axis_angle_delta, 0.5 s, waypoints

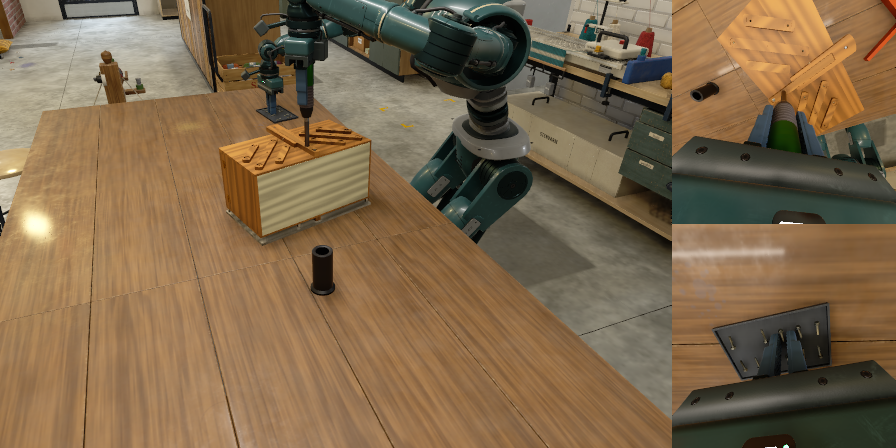R 547 -433 775, 0 0 -100, 45 -89 0, 10. L 459 285 1051, 1 1 -100, -34 -94 -1, 31. Base. Camera 506 1301 1373, -9 -84 -53, -99 11 0

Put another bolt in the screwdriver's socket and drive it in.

right position: 0.0 0.1 0.0; rotation: -0.39 0.90 -0.19 0.1; gripper: 0.0
left position: 0.0 0.0 -0.7; rotation: -0.58 0.81 -0.13 0.6; gripper: 0.1
